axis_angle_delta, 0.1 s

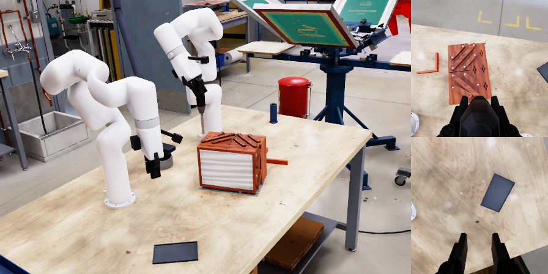R 399 -450 290, 0 0 -100, 88 -47 0, 34. L 285 -40 423, 52 8 -85, 16 -99 0, 32. Camera 1299 -1315 907, -57 73 -39, 80 59 -7

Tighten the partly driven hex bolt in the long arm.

right position: 0.0 0.0 0.0
left position: -0.1 0.0 -0.5; rotation: -0.59 -0.81 0.03 0.1; gripper: 0.0
